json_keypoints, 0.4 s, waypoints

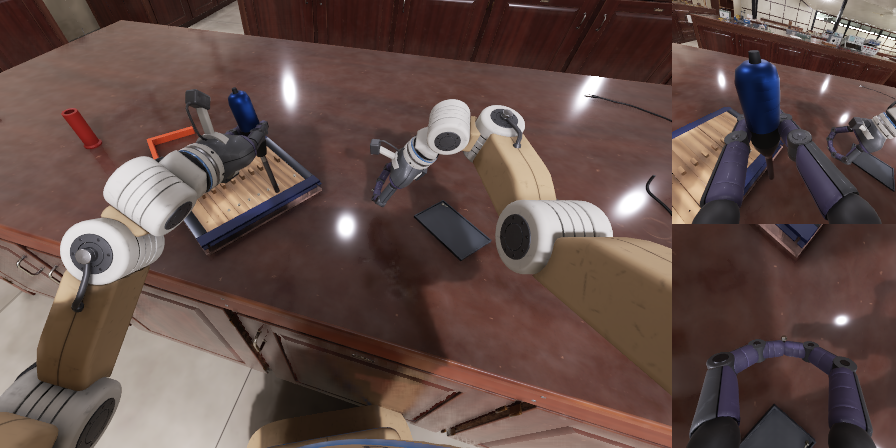R 584 -171 52, 30 37 -88, 91 -40 15, 0, tips 0 -6 129, 0 5 130. L 567 45 253, 86 -47 -21, -42 -88 24, 13, tips 0 -9 150, 0 -38 157. Base. Head -8 50. Camera 105 -11 538, 63 -9 -77, -14 -99 0
{"right": {"points": [548.1, -215.2, 157.9, 575.4, -167.3, 50.9, 593.6, -175.2, 53.8], "thumb": [0.0, -5.9, 129.4], "index": [0.0, 5.0, 129.9]}, "left": {"points": [463.7, 101.3, 278.3, 559.6, 30.6, 256.6, 573.4, 59.4, 248.9], "thumb": [0.0, -9.0, 149.9], "index": [0.0, -38.5, 156.8]}, "base": [0.0, 0.0, 0.000], "head": [-0.141, 0.874]}

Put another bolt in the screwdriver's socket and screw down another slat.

{"right": {"points": [545.0, -178.8, 152.7, 578.0, -113.7, 56.9, 596.1, -121.9, 59.7], "thumb": [0.0, -4.2, 129.2], "index": [0.0, -0.7, 125.8]}, "left": {"points": [450.9, 105.4, 275.2, 554.6, 48.4, 252.7, 561.3, 66.6, 246.5], "thumb": [6.0, -58.2, 108.0], "index": [-6.0, 25.8, 138.8]}, "base": [-0.1, -0.1, 0.000]}
